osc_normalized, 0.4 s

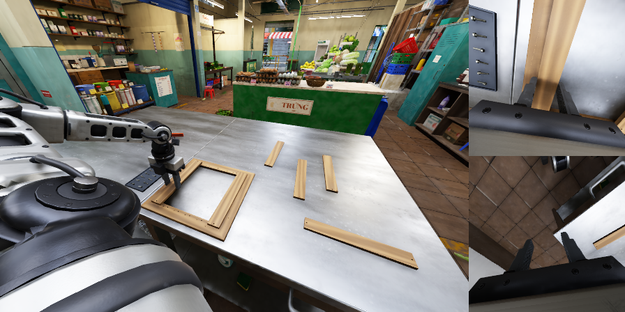R 389 -271 931, 0 0 -100, 7 100 0, 54. L 236 545 796, 0 0 -100, 42 -91 0, 38. Base. Head 47 33. Camera 101 65 1210, 57 61 -55, 73 -69 0

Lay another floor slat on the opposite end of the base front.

[0.000, 0.000, 0.000, 0.000, 0.000, 0.000, 0.01, -0.002, 0.001, -0.008, 0.000, 0.000, 0.000, 0.99, 0.000, 0.000, 0.000, 0.000, 0.000]
